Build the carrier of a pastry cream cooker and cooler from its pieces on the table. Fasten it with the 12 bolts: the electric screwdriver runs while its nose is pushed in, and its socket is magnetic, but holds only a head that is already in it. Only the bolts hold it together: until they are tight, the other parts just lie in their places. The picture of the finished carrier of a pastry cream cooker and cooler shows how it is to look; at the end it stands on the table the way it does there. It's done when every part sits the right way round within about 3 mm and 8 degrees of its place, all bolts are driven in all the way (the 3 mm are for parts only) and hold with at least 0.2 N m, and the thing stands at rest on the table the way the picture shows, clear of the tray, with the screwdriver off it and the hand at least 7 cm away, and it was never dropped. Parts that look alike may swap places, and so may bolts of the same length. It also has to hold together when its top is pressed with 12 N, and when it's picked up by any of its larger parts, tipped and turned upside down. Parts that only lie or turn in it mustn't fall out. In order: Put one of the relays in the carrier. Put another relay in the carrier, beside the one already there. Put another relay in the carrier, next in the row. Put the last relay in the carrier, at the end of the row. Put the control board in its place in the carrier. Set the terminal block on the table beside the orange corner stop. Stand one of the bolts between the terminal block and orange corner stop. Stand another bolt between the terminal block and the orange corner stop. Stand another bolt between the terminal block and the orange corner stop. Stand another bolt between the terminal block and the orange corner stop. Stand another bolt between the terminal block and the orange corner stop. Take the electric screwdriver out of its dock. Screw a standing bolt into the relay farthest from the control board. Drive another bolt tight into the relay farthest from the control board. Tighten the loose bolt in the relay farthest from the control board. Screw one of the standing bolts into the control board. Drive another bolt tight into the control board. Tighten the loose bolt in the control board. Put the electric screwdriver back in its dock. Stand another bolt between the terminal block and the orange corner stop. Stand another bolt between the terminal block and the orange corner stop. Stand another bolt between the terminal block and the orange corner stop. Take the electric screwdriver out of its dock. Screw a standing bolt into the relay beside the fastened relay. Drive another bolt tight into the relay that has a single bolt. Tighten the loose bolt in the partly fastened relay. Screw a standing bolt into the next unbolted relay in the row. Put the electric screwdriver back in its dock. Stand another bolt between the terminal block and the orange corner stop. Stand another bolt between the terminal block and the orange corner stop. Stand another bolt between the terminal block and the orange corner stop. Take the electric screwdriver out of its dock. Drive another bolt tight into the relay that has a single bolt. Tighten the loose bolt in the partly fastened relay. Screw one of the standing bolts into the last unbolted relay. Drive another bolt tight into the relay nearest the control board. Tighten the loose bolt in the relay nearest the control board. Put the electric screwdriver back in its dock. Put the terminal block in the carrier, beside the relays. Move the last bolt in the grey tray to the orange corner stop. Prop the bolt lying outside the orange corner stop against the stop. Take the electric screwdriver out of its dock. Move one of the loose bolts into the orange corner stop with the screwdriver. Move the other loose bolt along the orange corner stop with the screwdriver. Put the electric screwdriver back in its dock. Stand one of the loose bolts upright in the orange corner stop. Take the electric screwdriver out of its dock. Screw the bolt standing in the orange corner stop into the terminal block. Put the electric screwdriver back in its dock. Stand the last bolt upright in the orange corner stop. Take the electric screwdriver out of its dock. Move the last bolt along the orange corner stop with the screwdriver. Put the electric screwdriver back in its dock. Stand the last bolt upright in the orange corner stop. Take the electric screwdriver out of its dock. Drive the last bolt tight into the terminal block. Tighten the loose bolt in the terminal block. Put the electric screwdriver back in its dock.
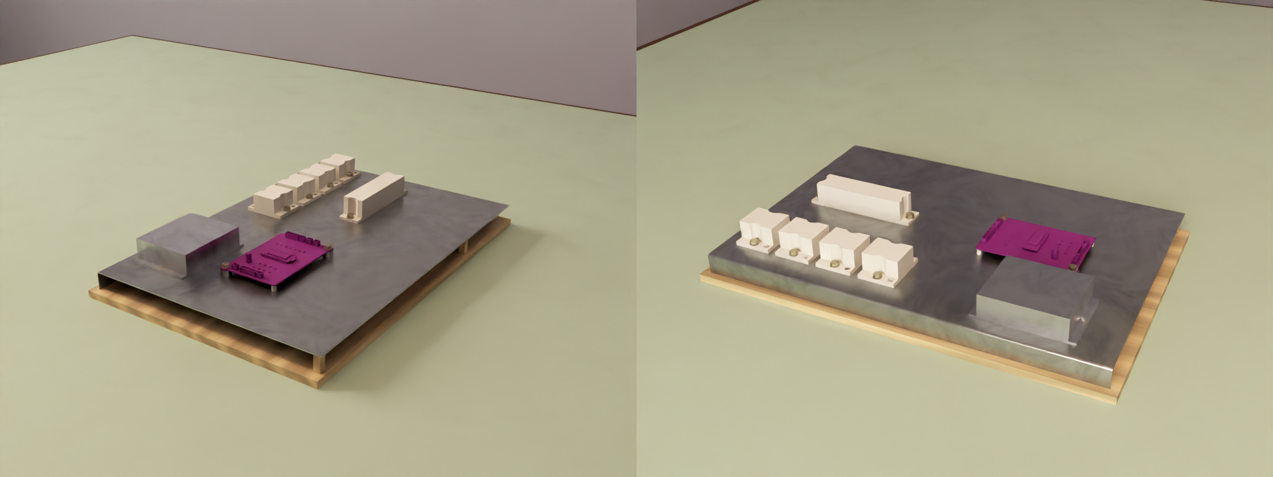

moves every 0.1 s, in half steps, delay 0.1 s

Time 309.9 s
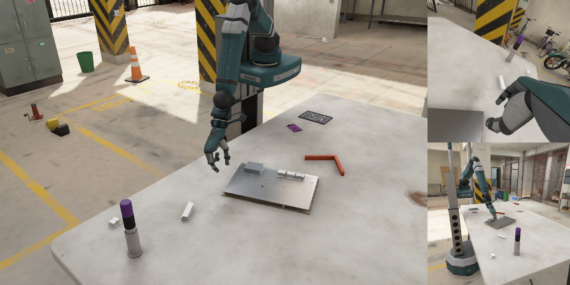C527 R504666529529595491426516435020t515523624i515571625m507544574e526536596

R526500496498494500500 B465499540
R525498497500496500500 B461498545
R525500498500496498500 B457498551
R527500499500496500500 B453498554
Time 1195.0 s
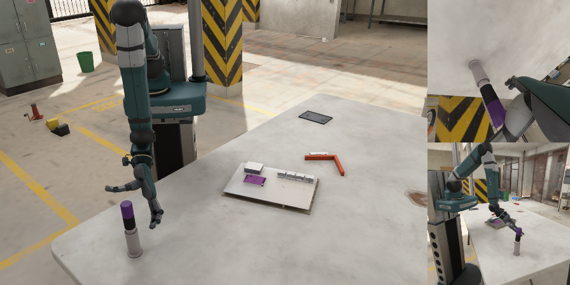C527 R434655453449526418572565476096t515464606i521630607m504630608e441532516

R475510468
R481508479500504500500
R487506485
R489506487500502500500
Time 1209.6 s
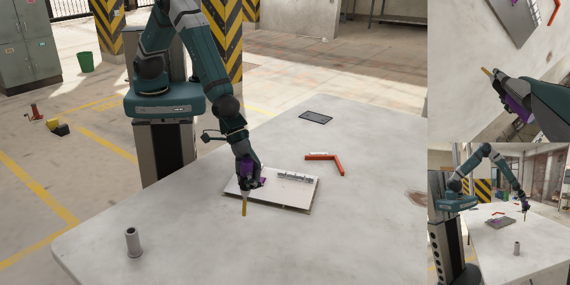C527 R524636450493551414568565533000t571593578i522553587m505543574e474526534

R599500542502482499500
R598498544501482497500
R595494547501482497500
R592496550502484499500
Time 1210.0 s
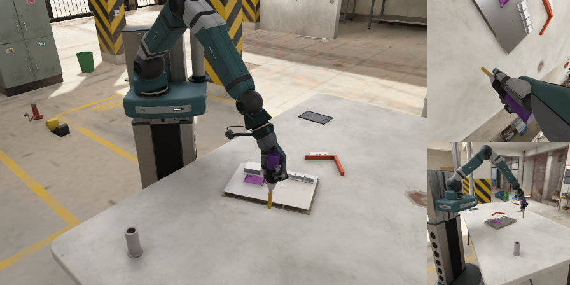C527 R545636459504551414564565542000t571593578i522553587m505543574e482528537

R590498553502484499500
R589502555502482499500
R586504559502482499500
R582504560501484497500m500500494
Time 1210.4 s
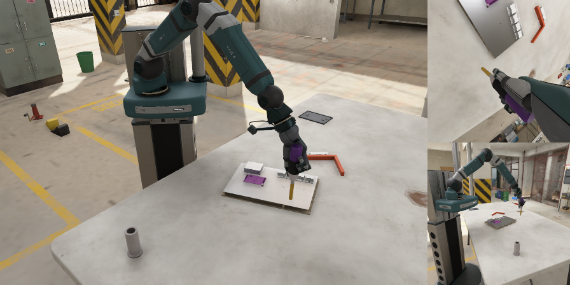C527 R564637470515551415558565549000t571593578i522553587m505543574e490532541

R579510563501484497500
R578512565502484499500i500497495
R574514569502484499500
R573514569500484500500
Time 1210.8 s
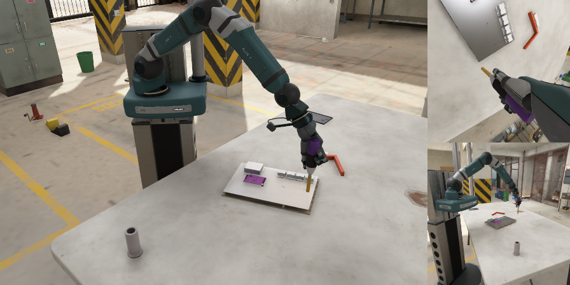C527 R579639481523551417553564555000t571593578i522553587m505542574e495535544

R566516567500484500500
R554516558502488499500
R539514544502492499500
R524508530502494499500
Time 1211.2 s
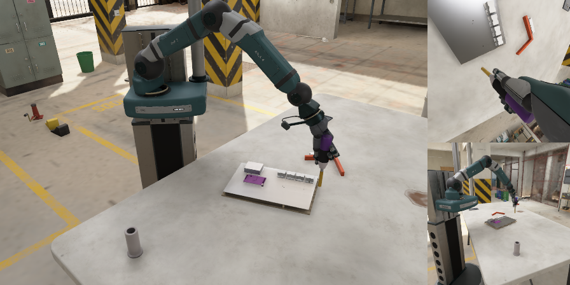C527 R592643493531551420548564560000t571593578i522553587m505542574e502540549

R512500517
hold
hold
hold
hold
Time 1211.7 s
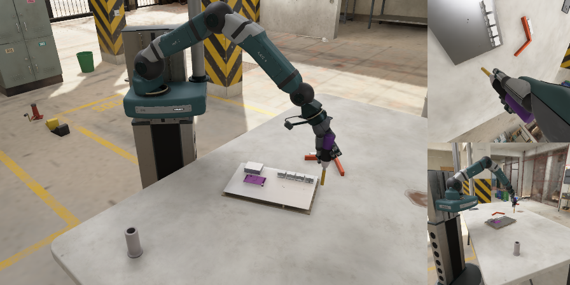C527 R594644496533551421547564561000t571593578i522553587m505542574e504542550

R499498503
hold
R501498504 B497500504
R509498516500496500500 B488500516
R525498545500492500500 B475499537
R543496581501486502500 B463498560
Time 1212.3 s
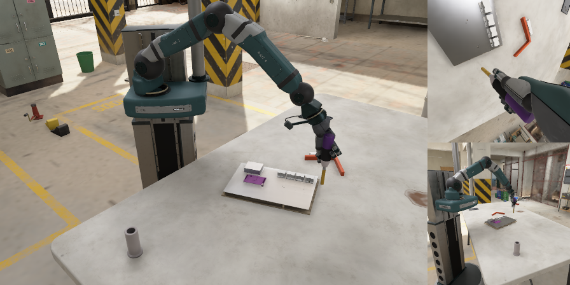C527 R596644502535551422545564562000t571593578i522553587m505542574e506542559

R551496602501484502500m500501493 B455496573
R538498587502486500500 B453496575
R513496548 B457496567
R494498499502500500500 B465496554
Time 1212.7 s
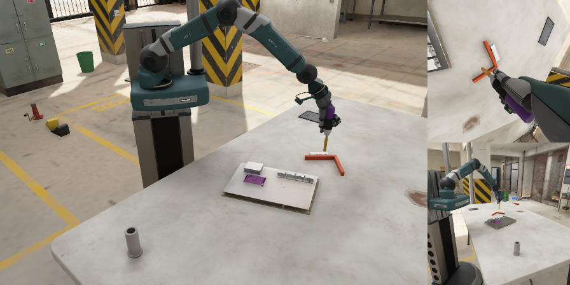C527 R616644570555551434526564572000t571593578i522553587m505542573e513543598

R484498459500506500500 B478497536
R479500423500512500500
R476500403502514500500
R475500415502514502500
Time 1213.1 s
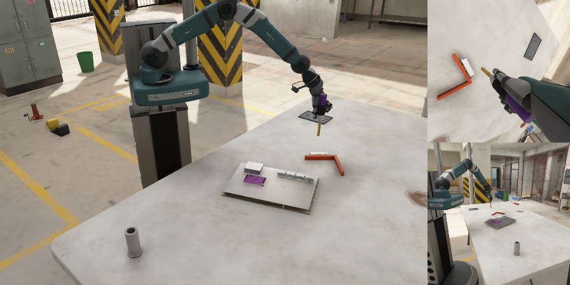C527 R616644585558551437523564573000t571593578i522553587m505542573e512542605

R482496451
R491496478500504500500
R496498490
hold
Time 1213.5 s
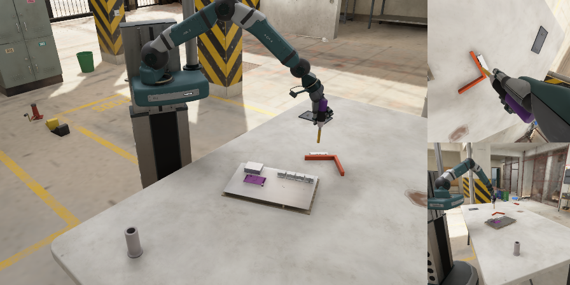C527 R612644572553551433528564571000t571593578i522553587m505542573e511541600

hold
R500498504
hold
R498498500 B500500500
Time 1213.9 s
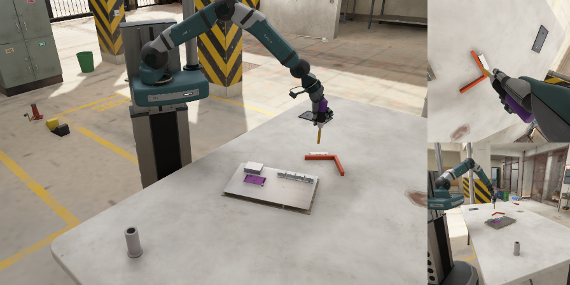C527 R612644571553551432529564571000t571593578i522553587m505542573e511541599

hold
hold
E508499
E529495
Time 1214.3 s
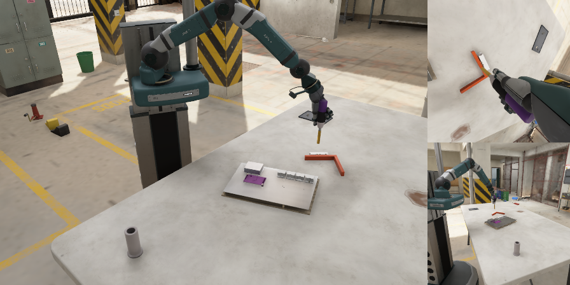C527 R612644571553551432529564571000t571593578i522553587m505542573e511541599

E560488
E593481
E620476
E638473
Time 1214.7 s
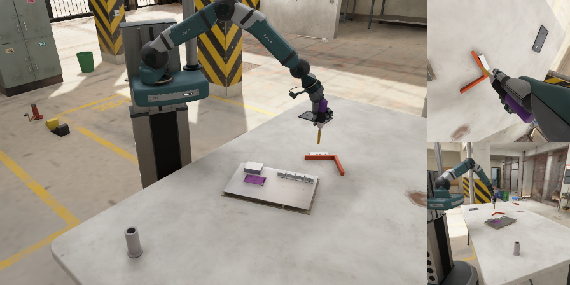C527 R612644571553551432529564571000t571593578i522553587m505542573e511541599

E644471
E638473
E619476
E589482
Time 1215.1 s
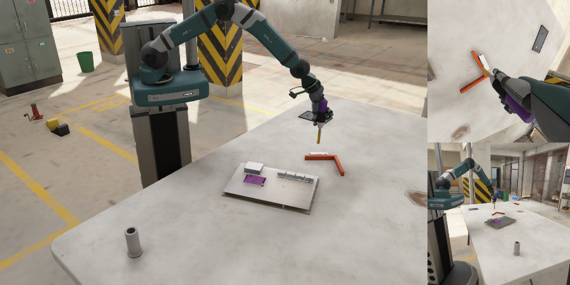C527 R612644571553551432529564571000t571593578i522553587m505542573e511541599

E553489
hold
hold
hold
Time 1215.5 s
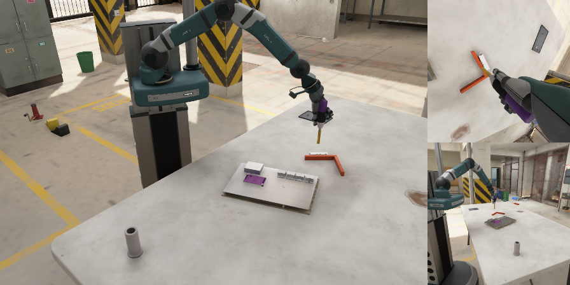C527 R612644571553551432529564571000t571593578i522553587m505542573e511541599

hold
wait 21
R501506506
R503522514504502498500
R504536521505504497500
